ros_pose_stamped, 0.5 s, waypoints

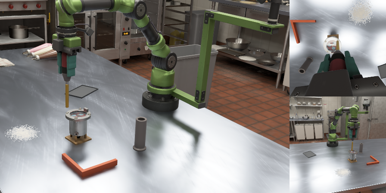R 509 94 258, 1 0 -100, 24 -97 0, 36. Camera 1037 1230 657, -57 -74 -36, -81 59 6
pose: {position: {x: 0.5087, y: 0.0941, z: 0.2584}, orientation: {x: -0.993, y: -0.120, z: -0.006, w: 0.000}}
gripper: {position: 0.0356}

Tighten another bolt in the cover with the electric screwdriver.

pose: {position: {x: 0.5048, y: 0.1251, z: 0.2567}, orientation: {x: -0.993, y: -0.120, z: -0.006, w: 0.000}}
gripper: {position: 0.0256}
